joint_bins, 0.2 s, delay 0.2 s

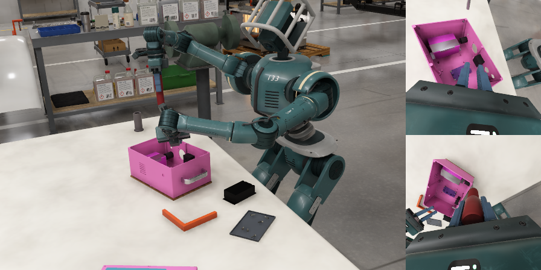R joints 127 50 -102 93 -62 101 79, 447 -248 318, 1 9 -100, -56 -82 -8, 34. L joints 81 16 -68 56 -59 93 -71, 512 -4 186, -41 -64 -65, -88 46 10, 18. Torso joints 299. Base. Camera 1201 1392 833, -46 -80 -38, -86 51 -5

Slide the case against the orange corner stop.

137 142 121 129 119 138 113 1 128 128 128 128 128 128 128 41 128 128 128 128
